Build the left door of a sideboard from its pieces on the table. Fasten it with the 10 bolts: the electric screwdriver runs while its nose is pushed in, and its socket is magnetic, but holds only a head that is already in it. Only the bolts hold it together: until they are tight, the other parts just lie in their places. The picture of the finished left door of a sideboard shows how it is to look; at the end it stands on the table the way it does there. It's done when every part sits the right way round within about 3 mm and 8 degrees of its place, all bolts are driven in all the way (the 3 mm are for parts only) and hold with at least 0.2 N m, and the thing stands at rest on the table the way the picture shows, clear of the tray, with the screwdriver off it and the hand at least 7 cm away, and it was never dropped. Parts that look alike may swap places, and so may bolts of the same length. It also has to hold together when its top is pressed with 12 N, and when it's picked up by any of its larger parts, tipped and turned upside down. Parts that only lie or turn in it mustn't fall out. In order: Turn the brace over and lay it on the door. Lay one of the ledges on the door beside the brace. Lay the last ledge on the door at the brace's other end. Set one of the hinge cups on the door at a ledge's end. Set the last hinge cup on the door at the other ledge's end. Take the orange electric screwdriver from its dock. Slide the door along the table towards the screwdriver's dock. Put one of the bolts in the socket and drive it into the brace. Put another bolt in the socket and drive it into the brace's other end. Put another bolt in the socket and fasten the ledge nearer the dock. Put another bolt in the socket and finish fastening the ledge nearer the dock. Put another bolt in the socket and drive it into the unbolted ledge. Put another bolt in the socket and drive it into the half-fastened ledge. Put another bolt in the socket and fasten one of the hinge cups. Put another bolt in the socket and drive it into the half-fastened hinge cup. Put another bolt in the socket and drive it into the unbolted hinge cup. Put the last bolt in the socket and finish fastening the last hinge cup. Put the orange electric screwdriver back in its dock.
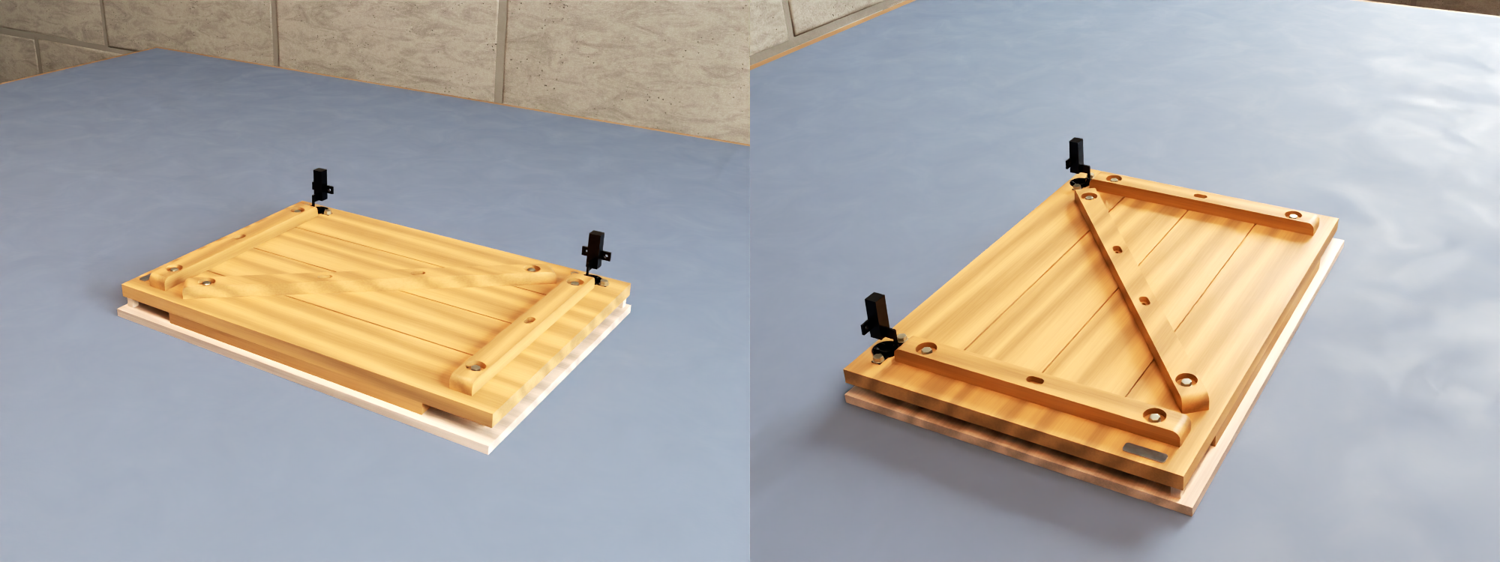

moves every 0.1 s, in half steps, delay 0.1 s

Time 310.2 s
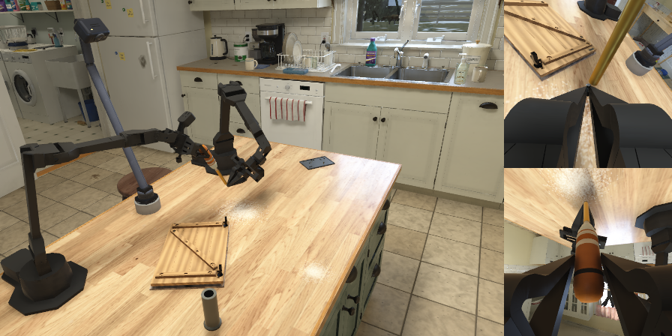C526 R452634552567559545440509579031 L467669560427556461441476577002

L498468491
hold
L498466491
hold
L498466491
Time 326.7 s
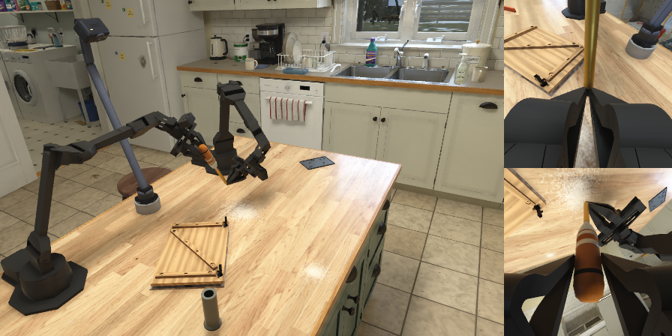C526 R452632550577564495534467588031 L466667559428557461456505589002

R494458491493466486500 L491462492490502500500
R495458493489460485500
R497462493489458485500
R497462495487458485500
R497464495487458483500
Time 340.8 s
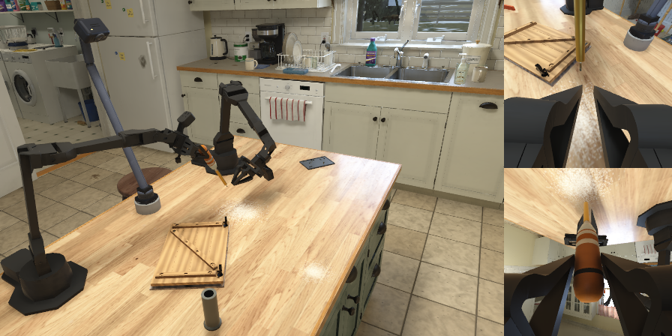C526 R452632549568560543442507581031 L473669564429558461460511591013

R505434425502518500500 L583488562459526451497
R502448411499520504500 L598498571460528447500
R502456400499522506500 L601500578464532448500
R499460396500522508500 L600498582468536449500
R500464392500524508500 L597498587472538449500
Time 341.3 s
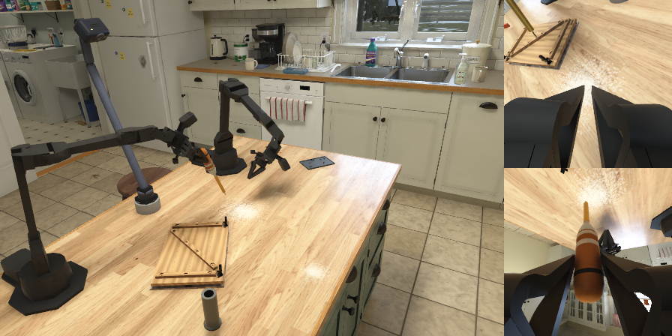C526 R454631532567567531453506588031 L491671578442571459491544589009

R502464392500524508500 L594498591475540450500
R505458393501522506500 L602494588476540448500
R511454396501522504500 L613488584476542446500
R513450398502520502500 L616492583478542447500
R514448401502522502500 L616498583482544449500
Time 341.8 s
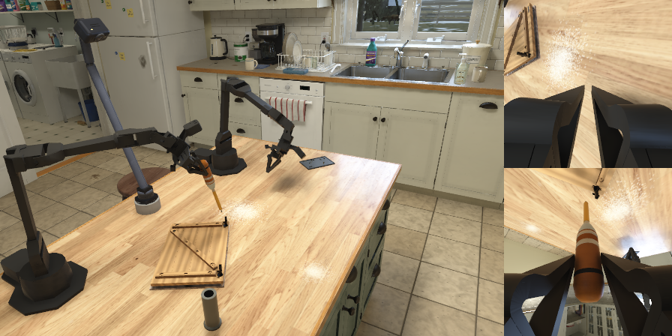C526 R456633511563575518467504594031 L512673597456582463535554577009

R516462403501522506500 L613506584487546452500
R518482404500522510500 L613510586491548453500
R520494402500520512500 L615510585493548456500
R520502400500520512500 L616508583495548456500
R516498403500520510500 L614510582499550457500
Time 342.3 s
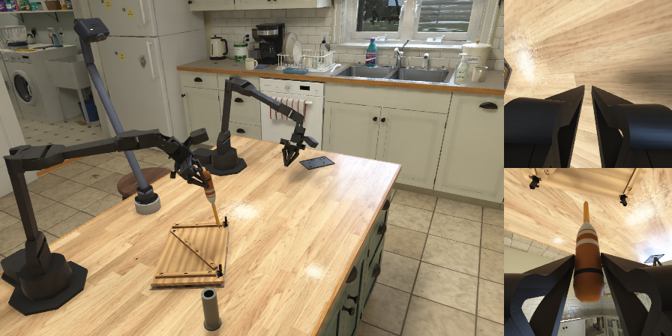C526 R459634492556582508481503598031 L533676614471591469574542553009

R513496415500520508500 L610510584500550459500
R512498431503518505500 L610510584502552462500
R509502445504516503500 L611510586506552462500
R502502458 L613512588507552465500
R490502467 L613512588509554467500
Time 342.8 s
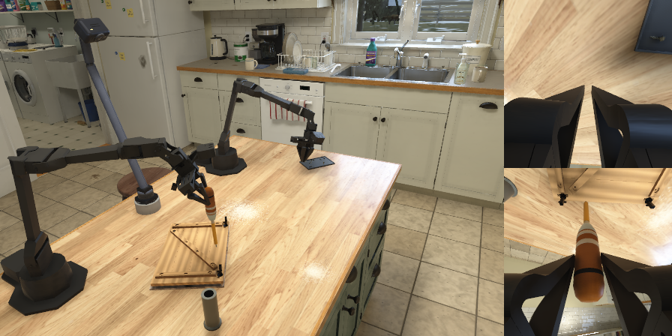C526 R461638477551586502493502600031 L553681632484597480596520519009

R486508477501502496500 L613512588512554470500
R485504483 L611512588514554472500
R490488490 L602516580515552475500
R493476493 L590518571515552477500
R497468495 L570522555514546480500
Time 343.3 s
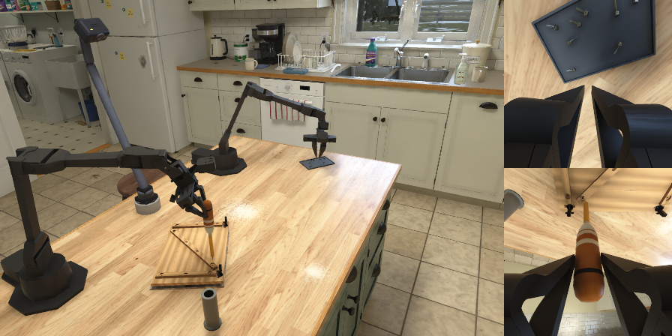C526 R459646474548588501494502600031 L572686649495600493598504480009

L551524539513538484500
R498464498 L532522525510528490500
R496464497 L517518516507518493500
L510508510
hold
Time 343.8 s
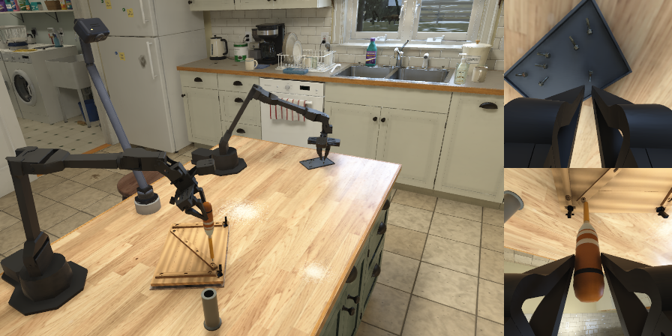C526 R459647473548588501494502600031 L578692654499600500592501461009

hold
hold
hold
hold
R500460498
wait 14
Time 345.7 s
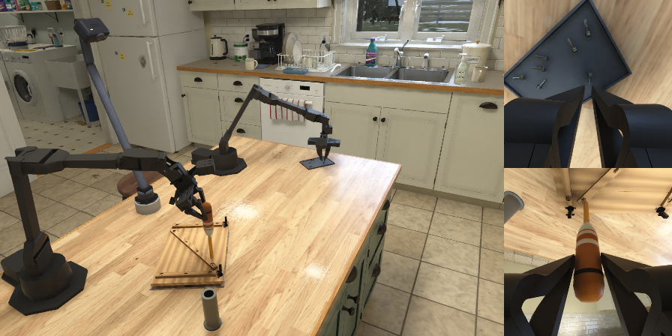C526 R459647473548587501494502600031 L578693655499600500592501461009

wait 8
R498462498 L504496503
R499464494 L505500505500496498500
R498468491 L506506509500492498500
R496470489 L506510511500490498500
R496470491 L508510512501490496500
R497468493 L506510509
L507508506
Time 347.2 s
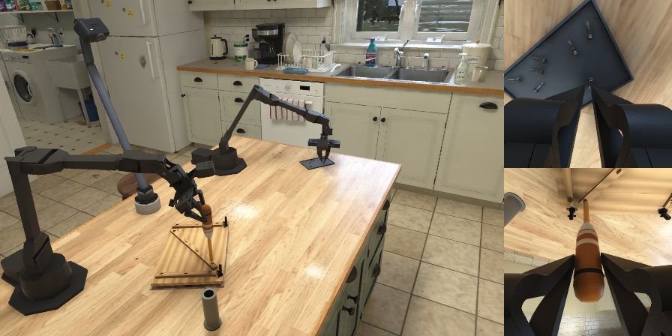C526 R458648472548588501494502600031 L578695656499600501594501465009

R500466498 L505506503
L504504503
R502466500 L504502503
R500468500 L502502502500500498497
R500470500
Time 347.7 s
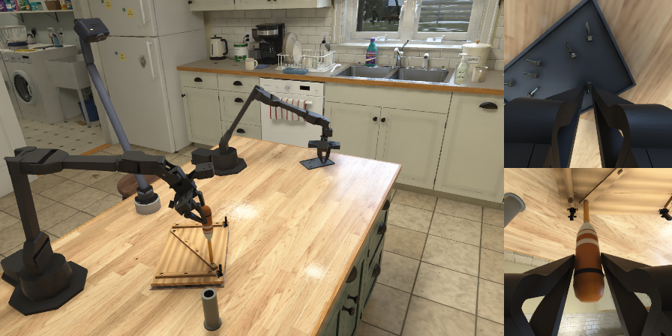C526 R458649472549587501494502600031 L578697656500600501594501465009

R500472500
R502474500
R502474500
R502478500
R502478498
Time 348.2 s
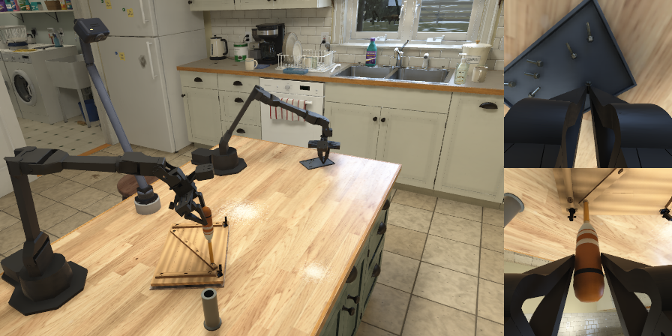C526 R458650472549587501494502600031 L578697656500600501594501465003

R502478500
R502476500
R502476500
R502476500
hold
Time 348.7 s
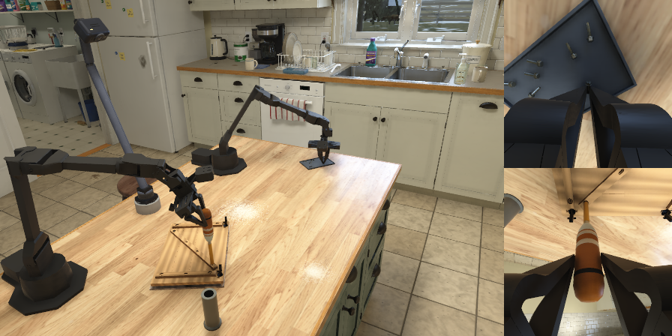C526 R458651472549587502494502600031 L578697656500600501594501465003

hold
hold
hold
hold
hold
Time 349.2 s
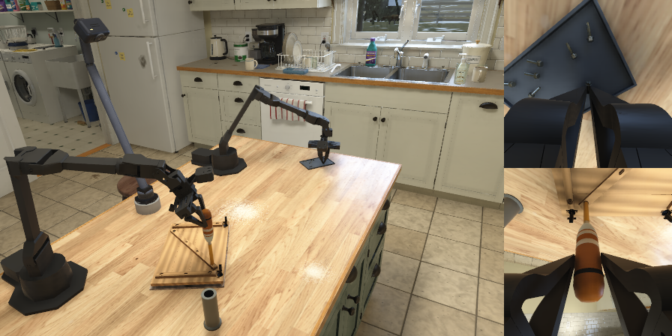C526 R458651472549587502494502600031 L578697656500600501594501465003

hold
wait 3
R504476501
R504484501501500496500
R504494499500500498500
R502502500500500500500
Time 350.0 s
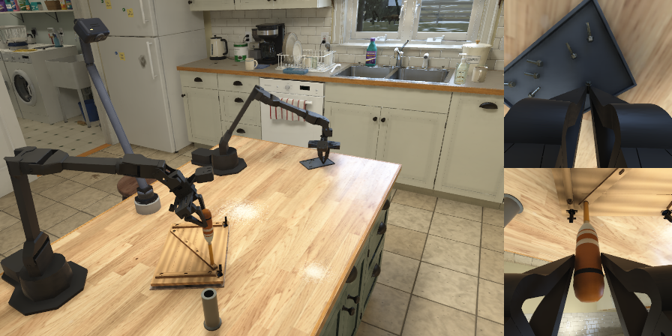C526 R458651472549587502494502600031 L578697656500600501594501465003

R500508500500500502500
R500510500
R498512500499500504500
hold
hold
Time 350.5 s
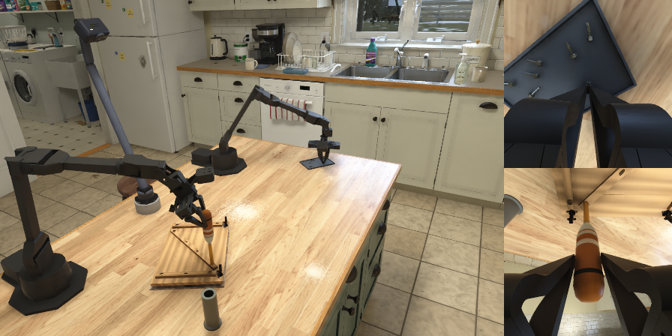C526 R458652472549587501494502600031 L578697656500600501594501465003

hold
hold
hold
hold
hold
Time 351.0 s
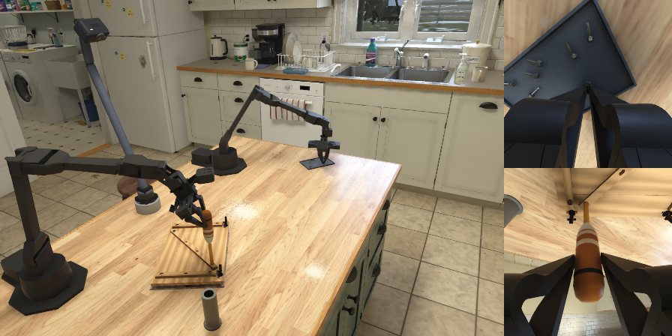C526 R458652472549587501494502600031 L578697656500600501594501465003

hold
R498510500
hold
hold
hold
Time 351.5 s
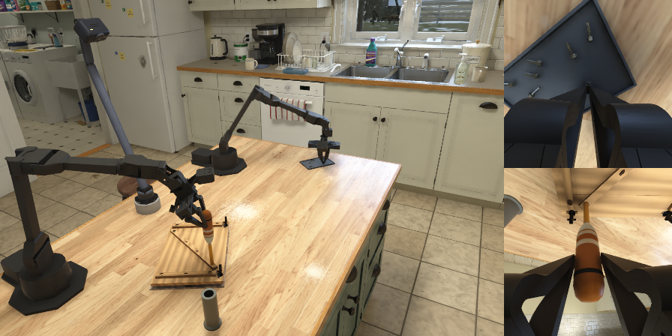C526 R458652472549587501494502600031 L578697656500600501594501465003

hold
hold
R500510500
hold
hold
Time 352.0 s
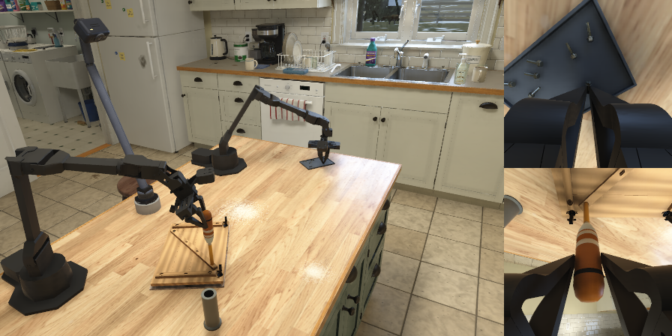C526 R458653472549587501494502600031 L578697656500600501594501465003

R498498500500500500500
R498476500501500494500
R498462500502500490500
R498460500
R500464500
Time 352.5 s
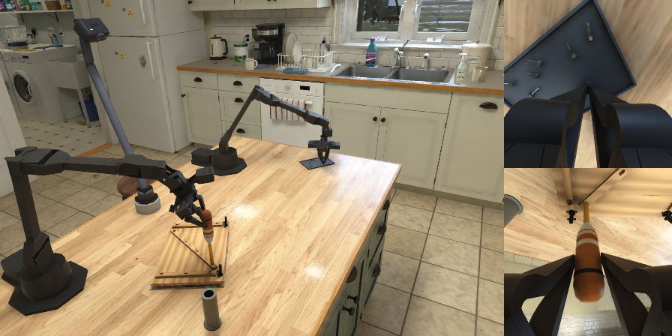C526 R458652472549587502494502600031 L578697656500600501594501465003

hold
hold
hold
hold
hold
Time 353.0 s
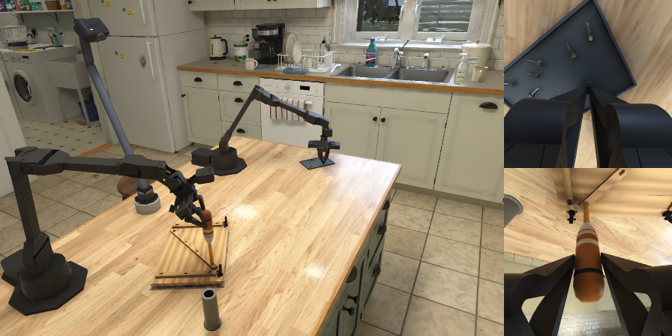C526 R458652472549587502494501600031 L578697656500600501594501465003

hold
hold
R500472500
R500490502500500498500
R500504502500500502500
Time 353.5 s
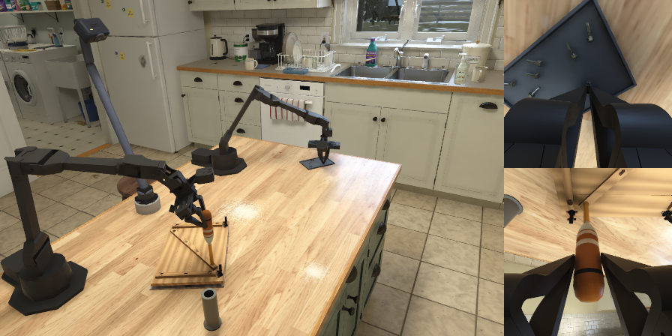C526 R458652472549587502494501600031 L578697656500600501594501465003

R498512502499500504500
R496516501
R496516501501500504500
hold
R496514499
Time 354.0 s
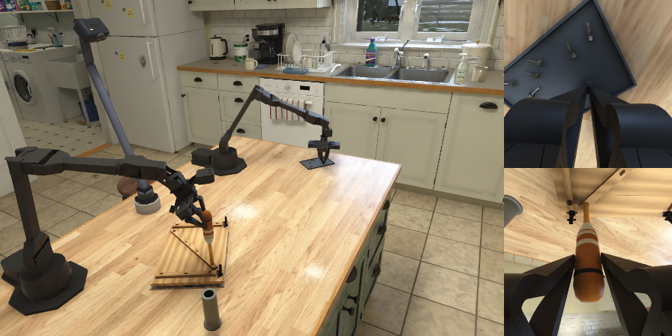C526 R458653472549587502494502600031 L578697656500600501594501465003

hold
R496514499
hold
R498516500
hold
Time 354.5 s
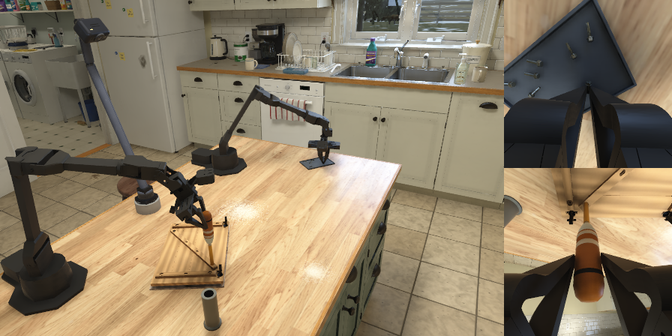C526 R458653472549587502494501600031 L578697656500600501594501465003

hold
R496512499499500504500
hold
R496512499
hold
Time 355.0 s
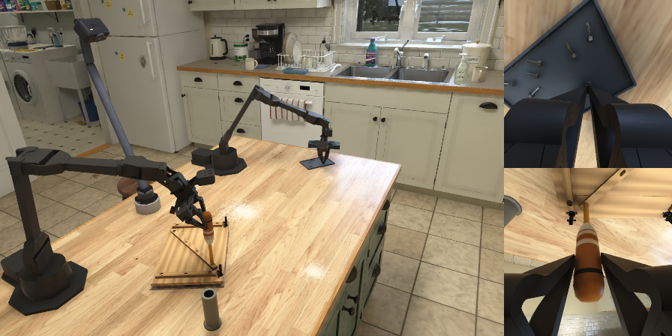C526 R458653472548587502494501600031 L578697656500600501594501465003

R498514500
hold
hold
hold
hold
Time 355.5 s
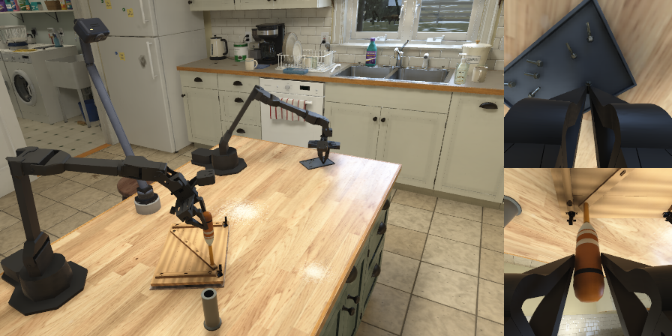C526 R458654472548588502494501600031 L578697656500600501594501465003

R498512502
hold
R498512500
hold
R498512498501504504500
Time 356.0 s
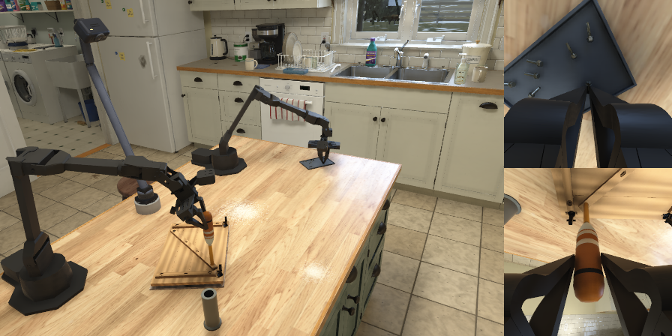C526 R458654472548588502493502600031 L578697656500600501594501465003

hold
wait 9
R500502500502502502500
R504484499500502498500
R509464498500502492500
R506450493500502490500
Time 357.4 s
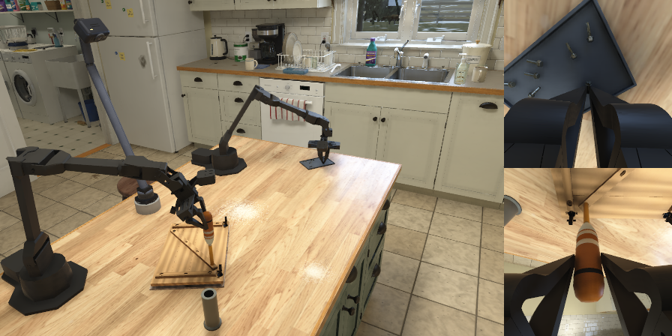C526 R459653472548588502493502600031 L578697656500600501594500465003

R506442493500502488500
R504442501500500488500
R505440503
R507442497501500486500
R505444497
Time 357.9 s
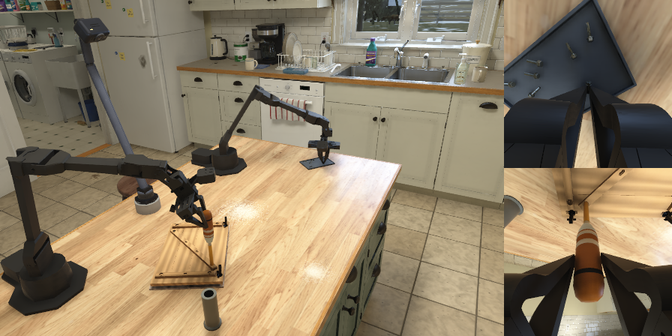C526 R459652472548588501494502600031 L578697656500600501594500465003

R505444503
R505444505
R505444503
R504444501
R504444499
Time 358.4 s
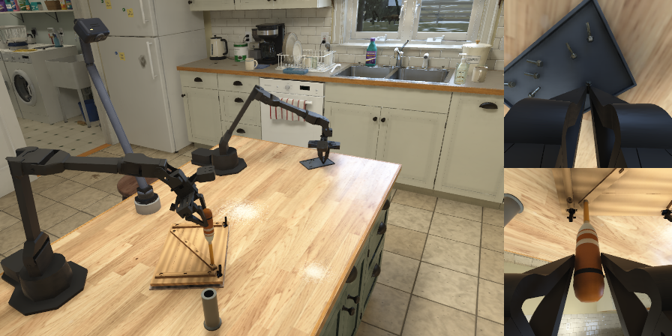C526 R459651472548588501494502600031 L578697656500600501594500465003

R504442499
hold
hold
hold
hold
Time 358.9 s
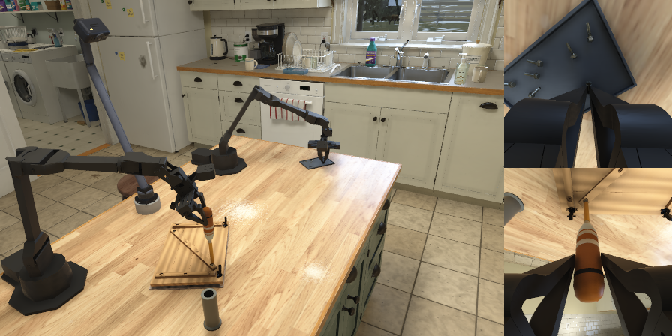C526 R459650472548588501494502600031 L578697656500600501594500465003

hold
hold
hold
hold
hold
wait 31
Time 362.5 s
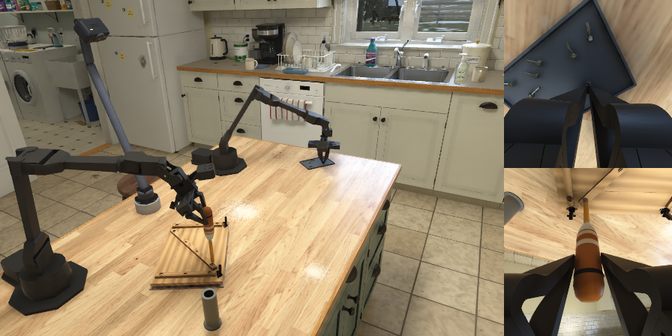C526 R459649472549587501494502600031 L578697656500600501594500465003

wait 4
R502454498
R502452498 L504496503
R502440500500500488500 L508468502499496496500
R501424504501498486500 L510436500495490493500
R498414520502494482500 L492424490490470498500
R492410541502490480500 L469422473484450501500
R488420567502486478500 L438430443480438506500
R489432585500482478500 L410448412479436512500
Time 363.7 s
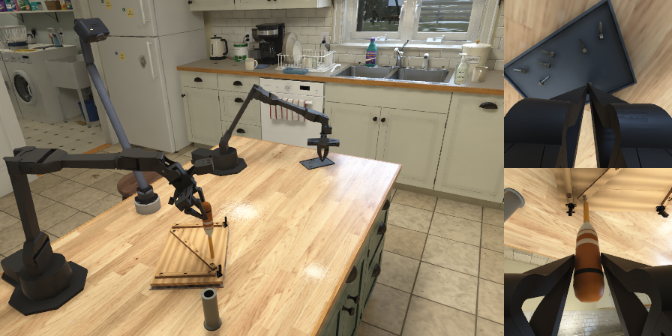C526 R458644474551586503491502600031 L575691654497600495599502484003

R492438598501480476500 L400458392480438518500
R493442603501480476500 L397462385483440521500
R493442607501480474500 L398462391485440523500
R492442609503480474500 L398462400489440526500
R496446611503478474500 L398464402490440529500
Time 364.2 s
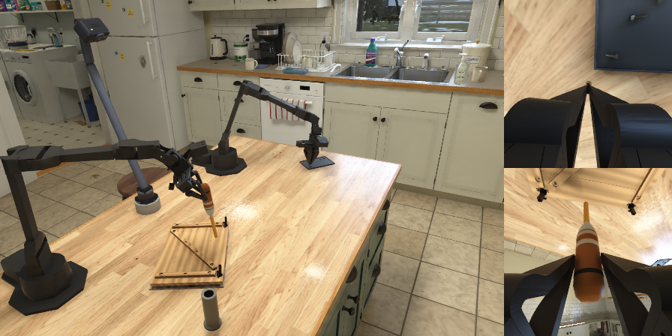C526 R457640495558581510478504598031 L554688634485597481593520530003

R499450614503478476500 L398466402494440531500
R501450615505478476500 L397468406497440534500
R501450616505476476500 L396470409499442536500
R499450616507476477500 L396470409502442539500
R495448615507476475500 L397468406504442542500
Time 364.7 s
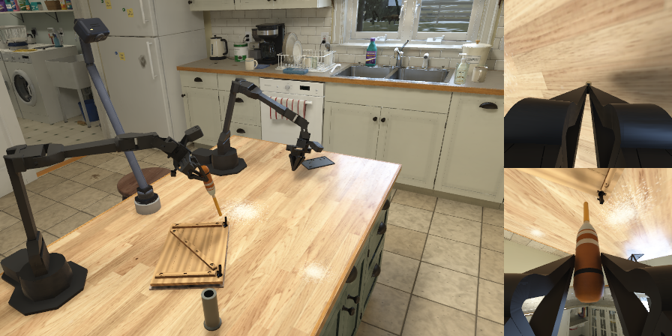C526 R455636517564574521464506593031 L533685615471591470562542566003

R494448617509478475500 L395468403507444544500
R494450617509478477500 L393466405511446545500
R496452611509478477500 L394466407513448546500
R500454600508478479500 L394468407517448548500
R502456580508480479500 L394474409521450549500
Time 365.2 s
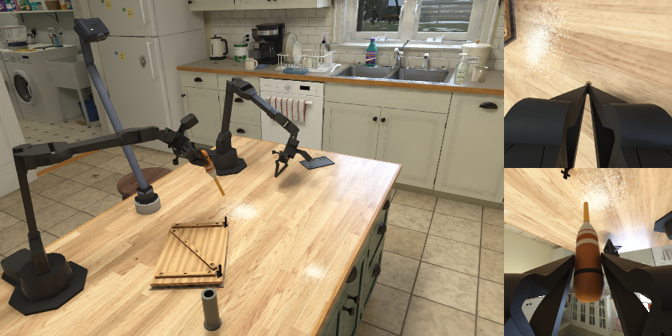C526 R453632540568566534450507586031 L512682597455582463513546588003

R504460562510482482500 L392480411526452552500
R501474543509486486500 L387482412530454555500
R498490530508490489500 L385484411534456556500
R496496520506492493500 L386480407536458556500
R495498513 L391472402536458554500
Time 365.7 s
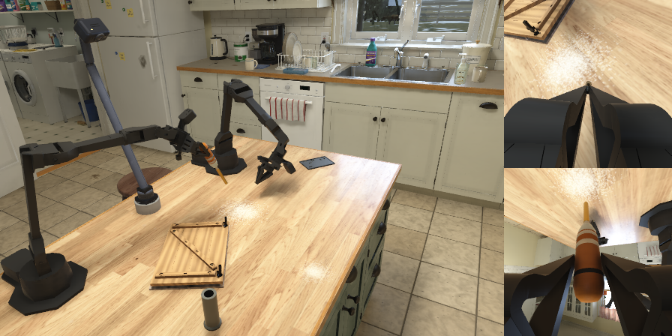C526 R453631550568560543442509581031 L490680579440570461466521591003

R498490512 L401466404537462550500
R500484510503498495500 L411462415535466548500
R500482510 L430454435525474536500
L448444453513482525500
R499478506505498495500 L470446469
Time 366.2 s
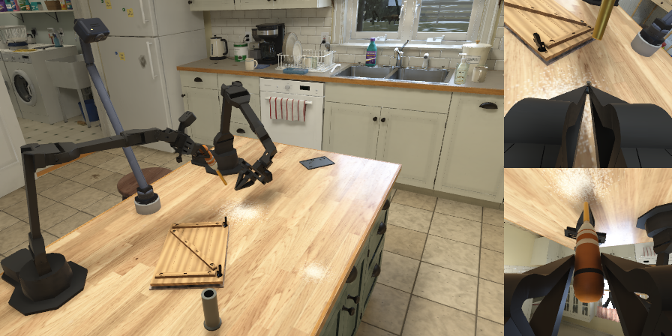C526 R452634552567560544440509580031 L471675563428557462443481580003

L486454479
L495458487
L498462489
R502470500
R502462498506500493500 L498468489
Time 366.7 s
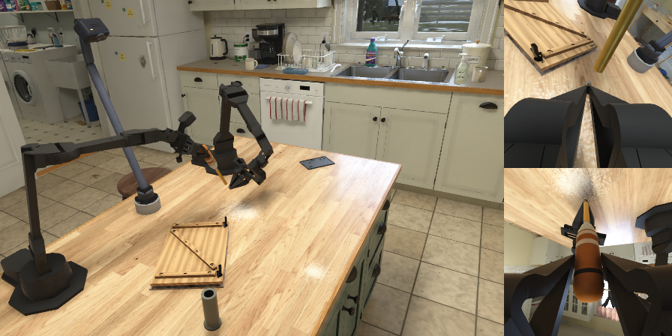C526 R452634552567560544440509579031 L468672561426555461441476577003

R502460498
hold
hold
hold
hold
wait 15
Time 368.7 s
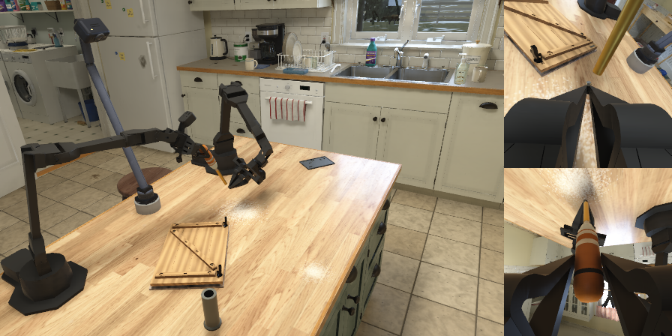C526 R452634552567560544440509579031 L468672561426555461441476577003

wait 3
L500468492
L496466491
L494462491
L492460490
L494460491
L494460491
L496462491
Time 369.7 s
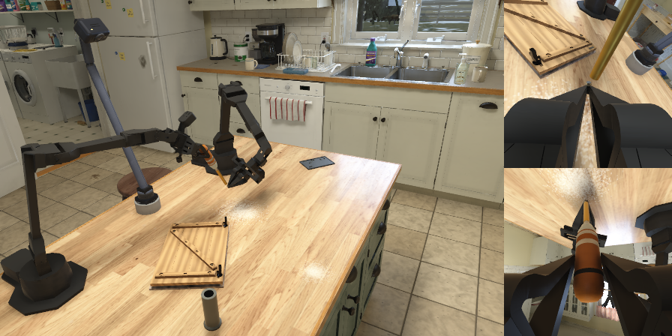C526 R452634552567560544440509579031 L467670561426555461441476577003

L496464489
L496464489
hold
L500464492
hold
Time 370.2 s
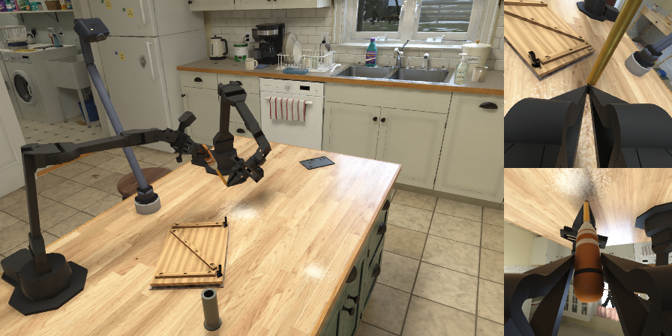C526 R452634552567560544440509579031 L466669560426555461441476577003

L500464492
L498462491
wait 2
R500462498 L496464491
R503462496 L494466489
R504462493
R504462491 L492466488
